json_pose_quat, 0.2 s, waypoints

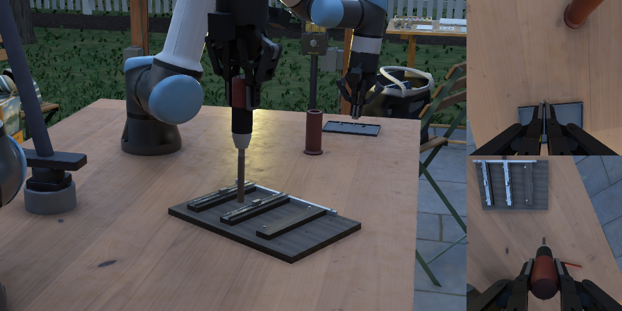R 441 -214 1070, 1 1 -100, 87 -50 1, 31. L 544 640 835, -8 -9 -99, -99 12 7, 2. Camera 687 -1263 1324, -23 92 -31, 97 24 0
{"right": {"position": [0.441, -0.214, 1.070], "rotation": [0.001, -0.865, -0.501, -0.007], "gripper": 0.031}, "left": {"position": [0.544, 0.640, 0.835], "rotation": [0.060, 0.665, -0.745, 0.006], "gripper": 0.002}}

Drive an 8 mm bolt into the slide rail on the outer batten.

{"right": {"position": [0.446, -0.164, 1.071], "rotation": [0.005, -0.865, -0.502, -0.010], "gripper": 0.010}, "left": {"position": [0.537, 0.593, 0.838], "rotation": [0.146, 0.633, -0.760, 0.023], "gripper": 0.000}}
